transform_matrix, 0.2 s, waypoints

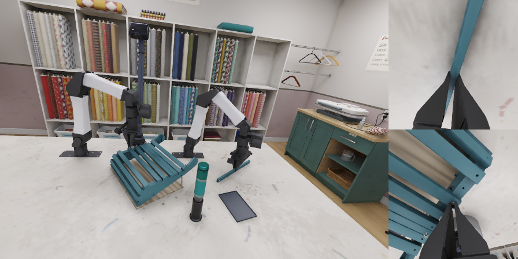R 156 -25 111, 0 0 -100, -17 -99 0, 6. L 229 542 19, -10 14 -98, -82 -57 0, 10. Camera 990 135 556, -91 18 -37, 15 98 11
right matrix: 0.986 -0.166 0.003 0.156 -0.166 -0.986 -0.003 -0.025 0.003 0.002 -1.000 0.111; gripper: 0.006
left matrix: 0.560 -0.822 -0.097 0.229 -0.810 -0.569 0.143 0.542 -0.173 -0.001 -0.985 0.019; gripper: 0.010

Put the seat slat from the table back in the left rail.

right matrix: 0.986 -0.166 0.003 0.155 -0.166 -0.986 -0.004 -0.025 0.003 0.003 -1.000 0.111; gripper: 0.014
left matrix: 0.566 -0.818 -0.101 0.229 -0.805 -0.575 0.145 0.542 -0.177 -0.001 -0.984 0.019; gripper: 0.001
